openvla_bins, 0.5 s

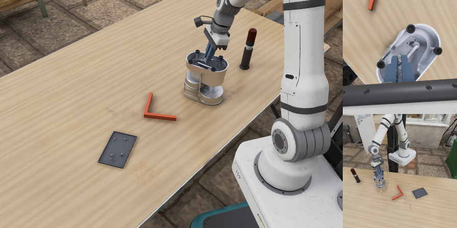R 139 -218 1150, -23 66 71, -29 -75 60, 6. Base. Camera 1679, 1 -67 -74

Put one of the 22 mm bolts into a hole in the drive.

148 132 155 109 110 158 16 128 128 128
